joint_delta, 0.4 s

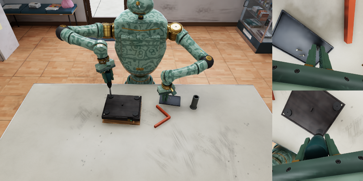R joints 124 54 -106 123 121 -86 50, 466 -189 220, 18 17 -97, 68 -74 0, 37. L joints 75 45 -84 115 -145 105 53, 434 180 25, 0 0 -100, 27 -96 0, 10. Torso joints 248. Base. Camera 1397 13 991, -73 -3 -68, -3 100 0

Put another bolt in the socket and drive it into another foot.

R493501498501491506499490 L501500497541489519530500 B500500500
